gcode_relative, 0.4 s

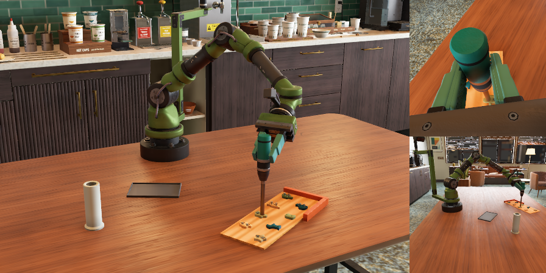R 427 -390 173, -14 -85 -51, -99 17 -1, 32. Camera 664 -1599 605, -29 91 -30, 95 31 0

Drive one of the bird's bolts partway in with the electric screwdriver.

G91 G1 X1.5 Y4.3 Z6.5 A-1.5 B0.3 C0.1 S0.0
